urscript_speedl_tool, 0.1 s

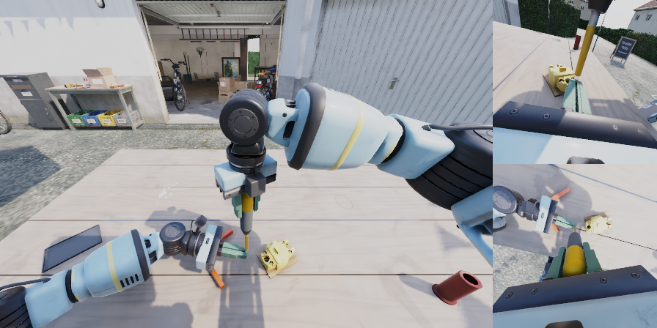R 0 288 251, 0 100 0, 88 0 48, 31. L -9 481 252, 98 15 -13, -13 0 -99, 2. Base. Camera 555, 0 56 83, 100 0 0

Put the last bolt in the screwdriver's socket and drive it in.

speedl(in_tool([-0.004, 0.001, 0.025, 0.00, 0.00, 0.00]), a=5) # right
rq_move(254) # right
speedl(in_tool([0.008, 0.000, -0.011, 0.00, 0.00, 0.00]), a=5) # left
rq_move(255) # left
set_base([0.000, 0.000, 0.00])
